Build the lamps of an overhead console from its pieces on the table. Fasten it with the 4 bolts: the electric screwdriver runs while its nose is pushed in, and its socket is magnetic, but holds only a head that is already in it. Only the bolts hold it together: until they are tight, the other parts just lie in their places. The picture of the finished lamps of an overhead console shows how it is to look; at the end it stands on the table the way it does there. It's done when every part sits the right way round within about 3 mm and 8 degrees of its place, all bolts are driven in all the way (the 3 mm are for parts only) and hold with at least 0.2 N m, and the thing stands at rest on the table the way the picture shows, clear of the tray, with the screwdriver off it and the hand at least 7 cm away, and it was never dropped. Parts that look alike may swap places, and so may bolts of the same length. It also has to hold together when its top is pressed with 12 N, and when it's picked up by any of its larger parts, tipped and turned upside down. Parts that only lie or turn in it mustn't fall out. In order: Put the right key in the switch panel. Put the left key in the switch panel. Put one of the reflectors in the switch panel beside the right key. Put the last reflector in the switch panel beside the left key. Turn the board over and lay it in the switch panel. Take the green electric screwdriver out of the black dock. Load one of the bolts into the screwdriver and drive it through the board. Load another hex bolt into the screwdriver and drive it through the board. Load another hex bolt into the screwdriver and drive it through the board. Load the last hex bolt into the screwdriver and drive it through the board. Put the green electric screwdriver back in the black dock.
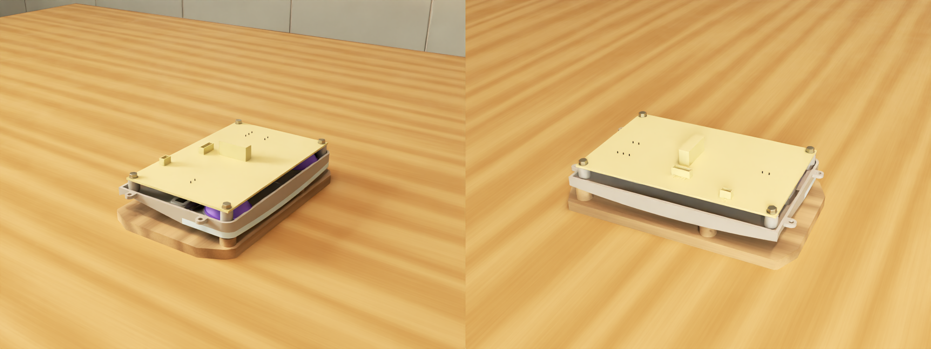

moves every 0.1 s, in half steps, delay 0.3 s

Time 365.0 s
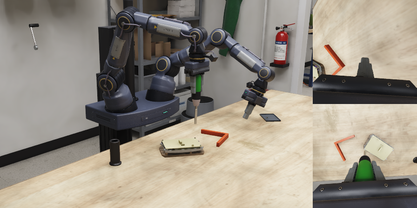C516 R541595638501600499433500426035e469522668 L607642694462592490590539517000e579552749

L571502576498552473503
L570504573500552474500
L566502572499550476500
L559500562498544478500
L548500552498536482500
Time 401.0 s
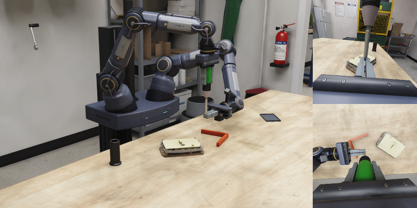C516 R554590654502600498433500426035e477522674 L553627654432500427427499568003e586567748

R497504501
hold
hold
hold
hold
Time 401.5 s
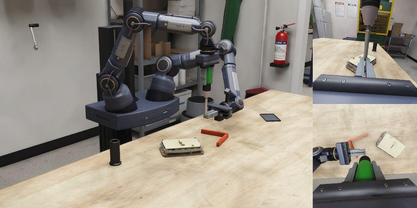C516 R554590654502600498433500426035e477522674 L553627654432501427427499568003e586567748

L500496500
hold
L498494499
hold
hold
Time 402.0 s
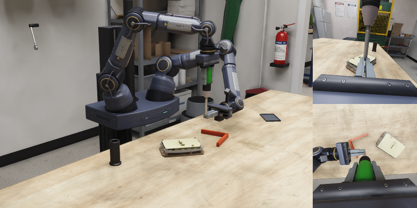C516 R554590654502600498433500426035e477522674 L553627654432500427427499568003e586567748

hold
hold
hold
hold
hold
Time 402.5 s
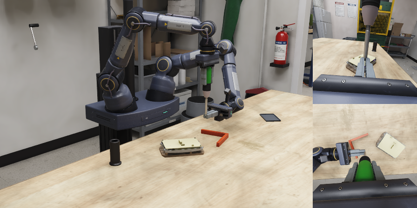C516 R554590654502600498433500426035e477522674 L553627654432501427427499568003e586567748

R497500503
R497496503 L497496501497500501514
R497496503 L500496500497500501511
L500498500
hold
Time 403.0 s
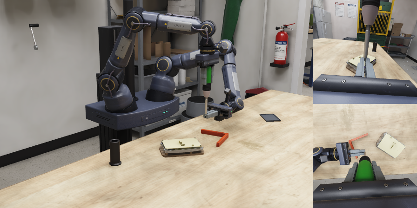C516 R554590654502600498433500426035e477522674 L553627654432500427427499568003e586567748

hold
R497492501
R497484501
R487478490
R472478474
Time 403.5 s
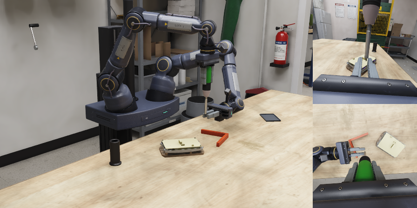C516 R554589654501600499433500426035e477522674 L554627654432499427427500568014e587568748

R448488451 L497500501
R434500437
R426506426 L493500495503500499500
R427508428 L489502489503500497497
R427508428 L477506476507502492507
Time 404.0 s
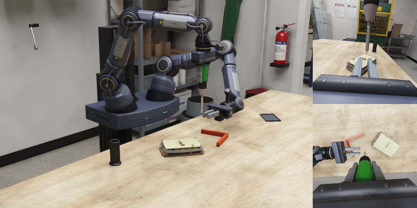C516 R547586648502600499433500426035e473521672 L554627654432499427427500568014e587568748

R426508427 L465510463511504487490
R424508427 L450514446516504483500
R423506429 L442518436519504480497e456476433
R427506430 L437520430521506480500
R432508432 L437520430521506478500
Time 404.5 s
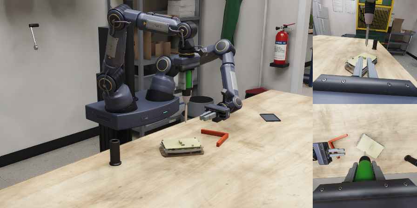C516 R529590628502600499433500426035e460519667 L548628648431508428428500570011e584566744

R446516446 L448522441518504481500
R459522462 L455522452515504484497
R476530480 L471528469511502489500
R488536491 L483532484507502494500
R496534500 L494532498
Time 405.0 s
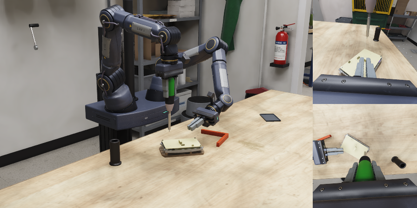C516 R512593612502600499433500426035e453520664 L534634631431532435432500573005e572561727

R499526504 L499528502
R499514504 L500518504
L499510504
L499504502
hold
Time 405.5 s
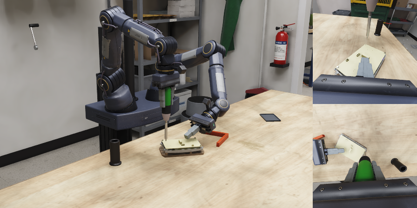C516 R510602609502600499433500426035e453521662 L530642627431537438433499574000e568565720

hold
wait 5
L499500502
L499506502
L499510504
L499512504
